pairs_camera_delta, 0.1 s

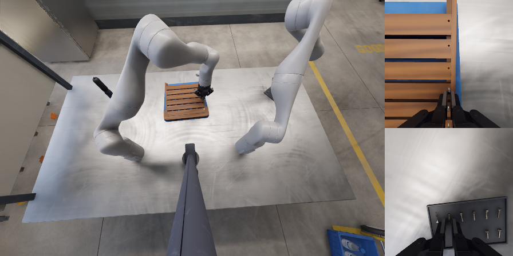R 600 -283 933, 0 35 94, 55 78 -30, 10. L 72 -214 872, 0 37 93, 99 -10 4, 5. Camera 800, 0 -36 -93

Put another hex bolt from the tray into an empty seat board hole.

R: position x=+1 y=+2 z=+3 rotation rx=+0.0 ry=+0.1 rz=+0.0 | L: position x=+0 y=+0 z=+0 grip=-5
